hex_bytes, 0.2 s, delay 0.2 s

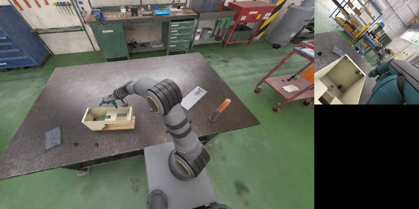R -310 546 388, -34 94 -3, -94 -34 -6, 61, tips 12 -11 103, 13 89 104, 5 36 62. Base. Camera 1492, 0 80 59, 100 0 0

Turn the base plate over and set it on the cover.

8008008008008008003EA8008008008008008008008008008015127FC
